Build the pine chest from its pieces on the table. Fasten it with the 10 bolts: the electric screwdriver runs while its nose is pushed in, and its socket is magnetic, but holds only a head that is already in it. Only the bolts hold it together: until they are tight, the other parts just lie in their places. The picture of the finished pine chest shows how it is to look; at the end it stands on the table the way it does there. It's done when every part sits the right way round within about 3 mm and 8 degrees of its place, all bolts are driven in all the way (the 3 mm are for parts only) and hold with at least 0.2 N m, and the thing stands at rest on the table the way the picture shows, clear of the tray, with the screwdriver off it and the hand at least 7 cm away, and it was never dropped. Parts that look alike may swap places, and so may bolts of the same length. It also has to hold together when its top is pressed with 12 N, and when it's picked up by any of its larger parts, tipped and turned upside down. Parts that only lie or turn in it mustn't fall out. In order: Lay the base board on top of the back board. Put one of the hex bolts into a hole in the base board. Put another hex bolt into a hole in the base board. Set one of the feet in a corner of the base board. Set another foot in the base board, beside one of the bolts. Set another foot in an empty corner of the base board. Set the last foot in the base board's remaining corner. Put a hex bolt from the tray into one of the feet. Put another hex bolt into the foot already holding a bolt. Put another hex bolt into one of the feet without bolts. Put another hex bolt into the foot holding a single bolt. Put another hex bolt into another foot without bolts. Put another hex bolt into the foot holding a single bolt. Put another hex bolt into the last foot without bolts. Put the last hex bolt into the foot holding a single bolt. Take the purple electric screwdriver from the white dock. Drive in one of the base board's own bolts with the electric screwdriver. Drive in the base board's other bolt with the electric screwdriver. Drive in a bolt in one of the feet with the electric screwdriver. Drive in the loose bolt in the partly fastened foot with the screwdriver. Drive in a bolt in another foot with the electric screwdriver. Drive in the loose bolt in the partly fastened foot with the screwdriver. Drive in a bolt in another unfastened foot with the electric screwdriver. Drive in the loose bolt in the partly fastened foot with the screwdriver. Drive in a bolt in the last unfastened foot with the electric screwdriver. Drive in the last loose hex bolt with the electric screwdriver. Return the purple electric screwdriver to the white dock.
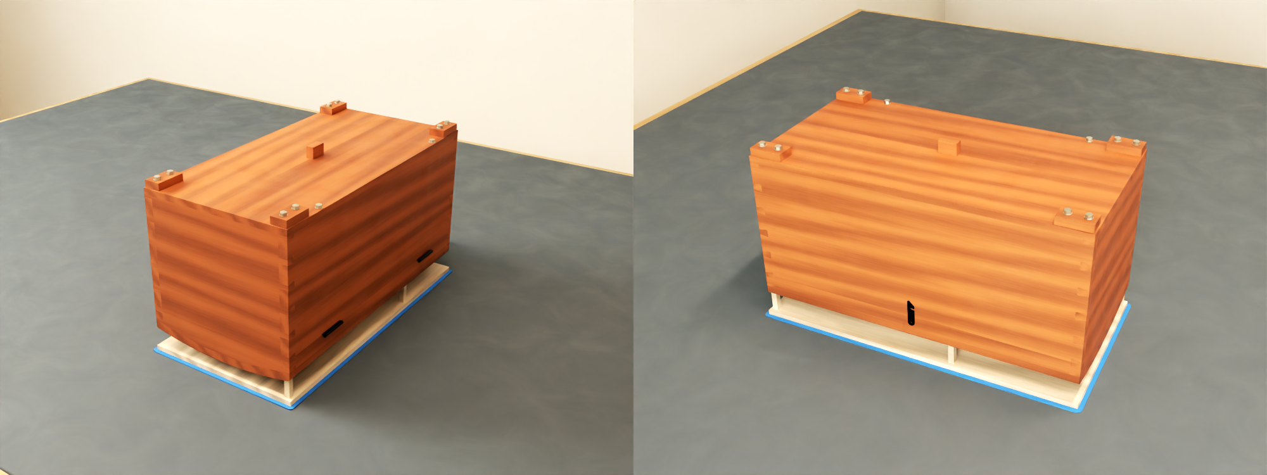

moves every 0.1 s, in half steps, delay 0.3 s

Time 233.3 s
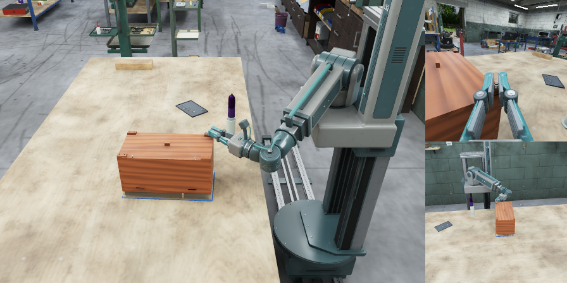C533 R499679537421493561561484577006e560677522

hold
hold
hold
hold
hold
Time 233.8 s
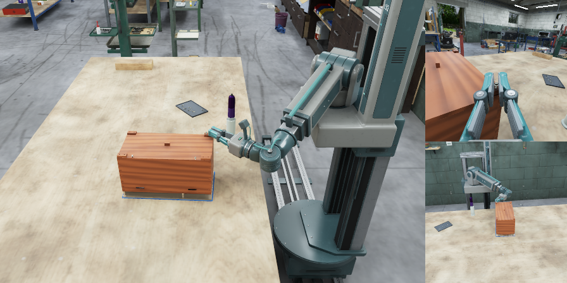C533 R499679537421493561561484577006e560677522

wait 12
R500500500500500500506
hold
hold
hold
hold
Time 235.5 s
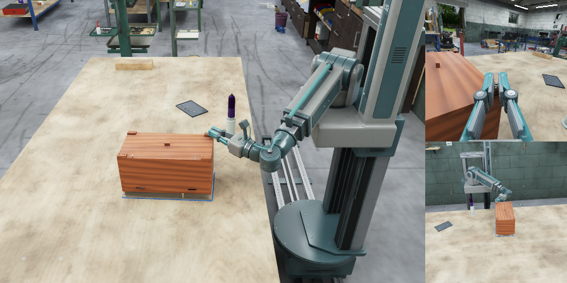C533 R499679537421493561561484577006e560677522

hold
hold
R498498501
R498492501
R499484502498500501500
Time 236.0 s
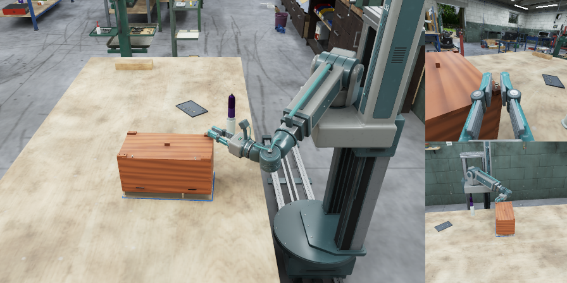C533 R499679537421493561561484577012e560677522

R498478507494502502503
R497476519485506504500
R493478535471510506500
R487484558455516510496
R481488574442522516500
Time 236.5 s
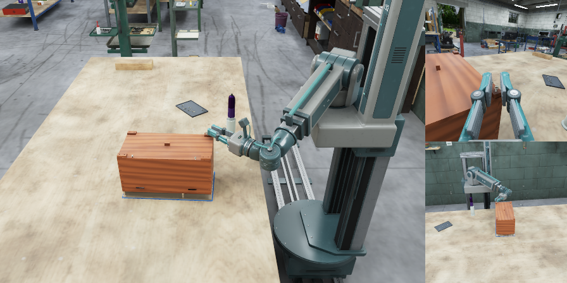C533 R499678537421494561562485577013e560675522

R478492583435528520500
R477492588429532522500
R479492589430536524500
R480492591430538526500
R479494589433540529500
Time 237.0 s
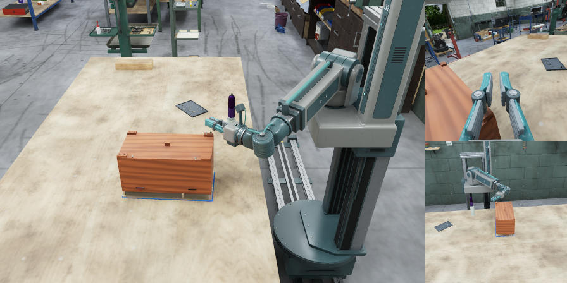C533 R497674547427505568568507573011e555666527

R479494589436542530500
R481494586436544532500
R481494586438546532500
R481492586441548533500
R478492585443550533500
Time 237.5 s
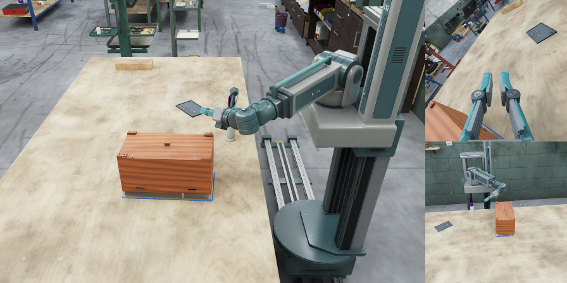C533 R492673566444530577578550537011e545655536

R478492585445552534500
R478492585445554534500
R478492585448554535500
R476494586450556535500
R476496586451558534500
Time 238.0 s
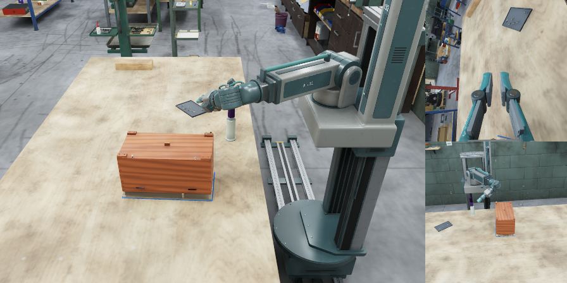C533 R489672583459551576568572488011e534644549

R474498586451558534500
R474502584453560534500
R474510584455562531500
R474520586458564528500
R477530588458566526500
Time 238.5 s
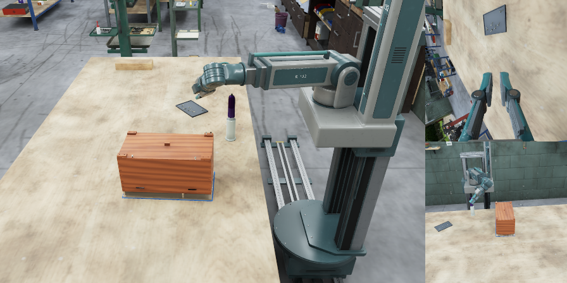C533 R485671600473568568538572442011e523635566

R479540589459568524500
R477546588460570522500
R474546586460570520500
R471546583462570519500
R474546584462572519500
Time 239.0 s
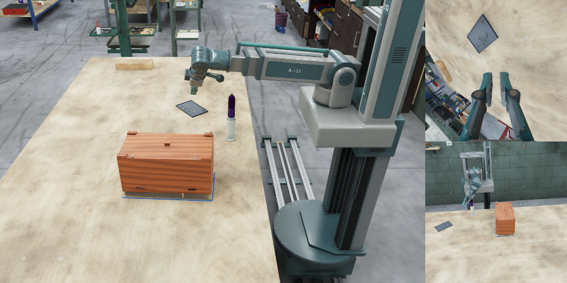C533 R481675617484582554494554416011e512631586

R474548586463572517500
R475548588464574514500
R475548588464574514500
R473546589464574512500
R473544589464574512500
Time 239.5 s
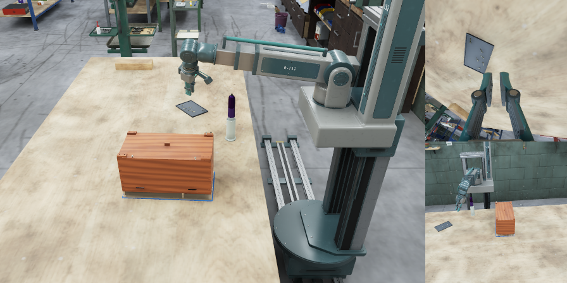C533 R476685633494593536448528419011e501634608

R471546589465574510500
R473546589465574508500
R475544588464574506500
R477544589464574506500
R477546589464574504500
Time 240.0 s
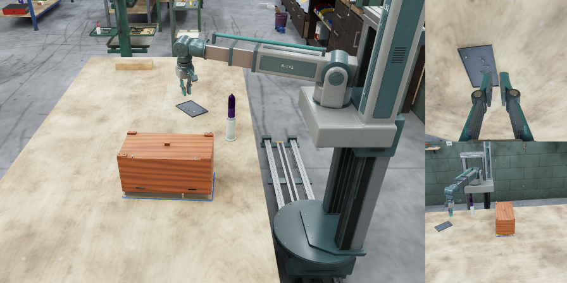C533 R472694649499599514414506450011e493638634

R479546587465572501500
R481550580467566501500
R483552567471556500500
R487552549479542500500
R491548534487526499500
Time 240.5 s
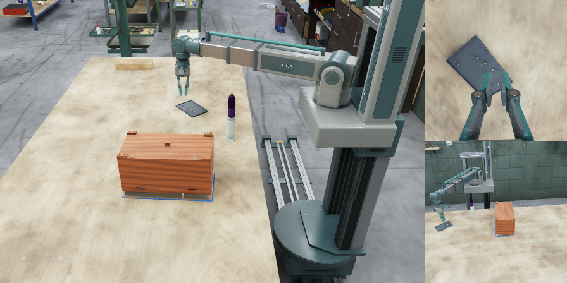C533 R467703665496599490400496497011e489646661

R493536519494514500500
R496524507
R499514502
hold
R500502500
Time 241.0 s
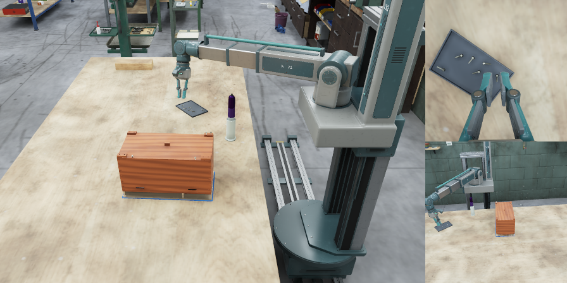C533 R464712675492597478403498525011e488655676

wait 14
R500502500
R499506498
R499514498500502500500
R499528498
R499542498500504500500
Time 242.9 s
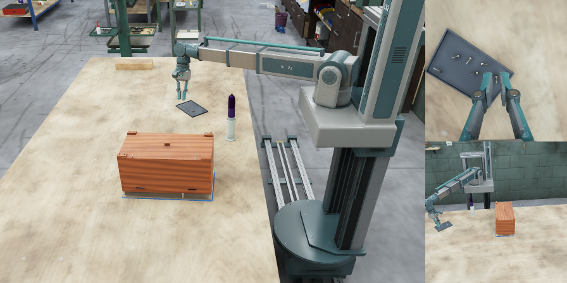C533 R464714675492597478403498526011e488657677

R500546500
R500544500
R500532500
R500522500
R502514499
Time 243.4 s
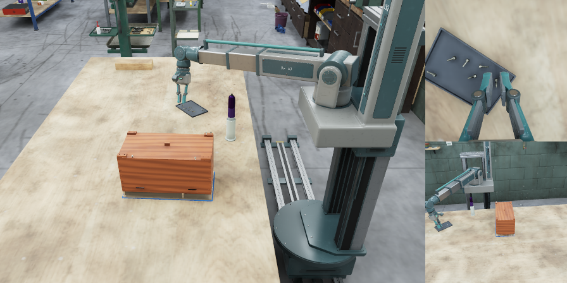C533 R464719674491597478404498527011e488661677

hold
hold
R500504500500500500494
R500504500500500500494
R500506500500500500495
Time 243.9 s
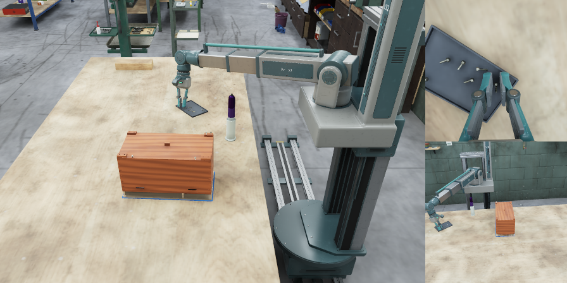C533 R464723674491597478404497528011e488665677

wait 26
R500504500
R500500500
R499494498
R501484496500498500500
R503470489502494499500
R506460476509484502500
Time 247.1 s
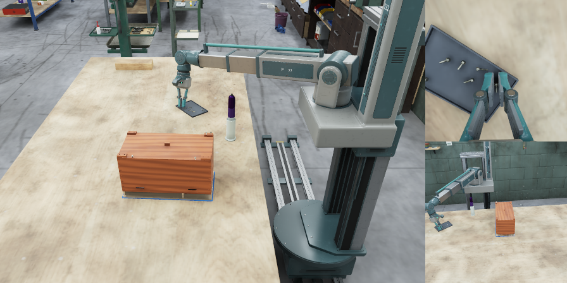C533 R464724674491597478404497528007e488665677

R510454460517472501500
R514450438526456503500
R519446420532442502500
R522446407535434500500
R522444400537428500500
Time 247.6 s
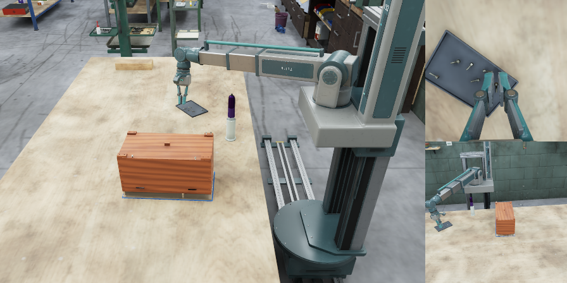C533 R465717671492598482402496519007e488660672

R519446397537426500500
R517444398539424499500
R517444398539424497500
R518442400539424497500
R520444401538424496500
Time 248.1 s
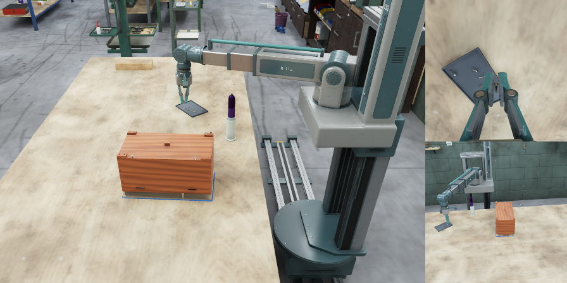C533 R469707653495600504404496473007e491650647

R522446402538426496500
R522448402540426493500
R519446399540426493500
R519448397539426491500
R521448397541426491500
